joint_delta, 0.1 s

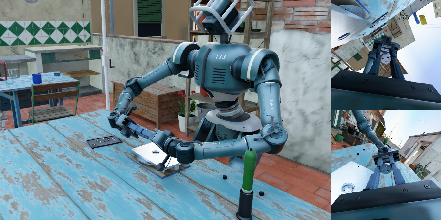R joints 52 39 -76 83 -15 49 -154, 473 -16 137, -1 100 0, 71 0 71, 34. L joints 42 35 -60 83 -31 51 -143, 472 10 138, 0 -100 0, 71 0 71, 27. Torso joints 355. Base. Camera 1112 856 567, -62 -72 -30, -76 65 1

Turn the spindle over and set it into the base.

R500500500499500501500490 L500500500500500500500494
